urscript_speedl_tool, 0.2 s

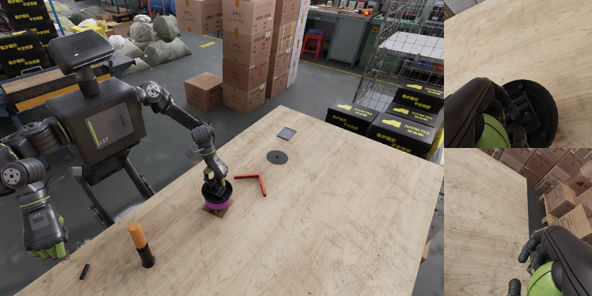R -412 607 323, 0 100 0, 47 0 -88, 14, tips 17 27 106, 18 67 108, 7 44 74, -10 40 66, -21 39 60. L -45 763 674, -23 97 -10, -87 -16 47, 3, tips 17 -33 107, 18 -58 108, 7 -45 63, -10 -43 56, -22 -42 51. Base. Camera 884, -1 64 77, 100 1 0

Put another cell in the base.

speedl(in_tool([0.000, 0.000, 0.000, 0.00, 0.00, 0.00]), a=5) # right
rq_move(219) # right
set_thumb([0.000, 0.000, 0.000]) # right
set_index([0.000, 0.000, 0.000]) # right
set_middle([0.000, 0.000, 0.000]) # right
set_ring([0.000, 0.000, 0.000]) # right
set_little([0.000, 0.000, 0.000]) # right
speedl(in_tool([-0.004, -0.005, 0.020, 0.00, 0.00, 0.00]), a=5) # left
rq_move(255) # left
set_thumb([0.000, 0.000, 0.000]) # left
set_index([0.000, 0.000, 0.000]) # left
set_middle([0.000, 0.000, 0.000]) # left
set_ring([0.000, 0.000, 0.000]) # left
set_little([0.000, 0.000, 0.000]) # left
set_base([0.000, 0.000, 0.00])
